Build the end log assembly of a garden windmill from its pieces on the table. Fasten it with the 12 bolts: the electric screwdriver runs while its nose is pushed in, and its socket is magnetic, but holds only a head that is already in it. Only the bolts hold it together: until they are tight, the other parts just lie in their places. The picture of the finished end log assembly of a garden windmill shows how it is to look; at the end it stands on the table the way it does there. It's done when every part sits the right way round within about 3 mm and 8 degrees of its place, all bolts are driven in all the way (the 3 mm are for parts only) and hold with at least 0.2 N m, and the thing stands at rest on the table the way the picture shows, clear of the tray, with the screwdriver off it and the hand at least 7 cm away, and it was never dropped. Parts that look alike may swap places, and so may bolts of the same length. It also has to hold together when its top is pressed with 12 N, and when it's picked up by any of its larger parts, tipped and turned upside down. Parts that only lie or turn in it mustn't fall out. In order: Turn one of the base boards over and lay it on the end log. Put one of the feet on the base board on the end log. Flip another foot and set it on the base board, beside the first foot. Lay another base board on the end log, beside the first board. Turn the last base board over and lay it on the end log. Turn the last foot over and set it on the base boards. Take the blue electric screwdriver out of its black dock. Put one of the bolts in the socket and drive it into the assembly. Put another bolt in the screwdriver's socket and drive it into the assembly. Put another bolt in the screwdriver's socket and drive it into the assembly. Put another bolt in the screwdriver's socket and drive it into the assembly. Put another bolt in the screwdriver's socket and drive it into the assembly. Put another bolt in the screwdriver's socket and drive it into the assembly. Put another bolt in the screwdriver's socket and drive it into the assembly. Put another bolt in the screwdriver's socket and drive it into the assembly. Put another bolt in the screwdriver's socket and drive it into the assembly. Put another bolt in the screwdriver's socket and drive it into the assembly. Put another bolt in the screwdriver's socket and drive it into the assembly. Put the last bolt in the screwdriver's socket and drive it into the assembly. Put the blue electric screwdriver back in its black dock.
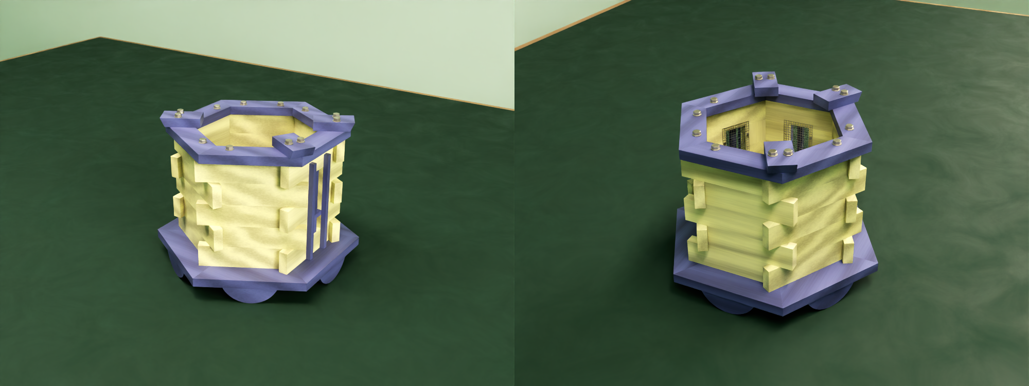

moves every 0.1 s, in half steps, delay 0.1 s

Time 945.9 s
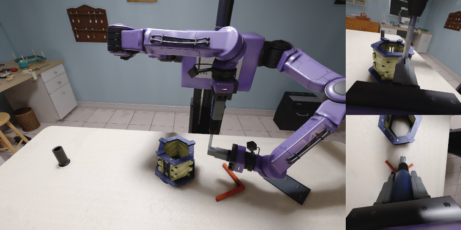C534 R538577368500600500509500600034e459524399 L537618367408506540540500592002e642561377

L500498500500500500509
R498500500
R498494500
R498488502 L504500501
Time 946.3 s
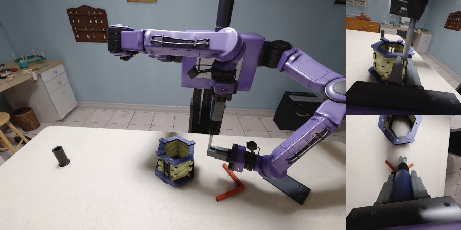C534 R537578368500600500509500600034e459525399 L537618367408506540540500592011e642561377

R498478502 L510500500
R495466505 L521500495498500500500
R484452514 L536502491490500498500
R468446525 L548506487478502497500
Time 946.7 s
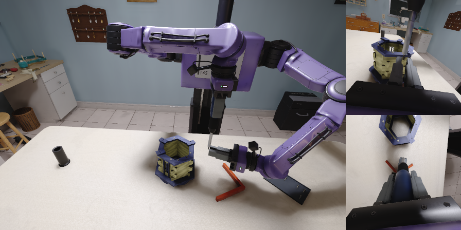C534 R537574368500600500509500600034e459523399 L539618366408506540540501592011e643560377

R445452542 L563516487459504492500
R429466556 L572526491441506489500
R417486564 L582534490425508485500
R417504568 L588536491418514483500
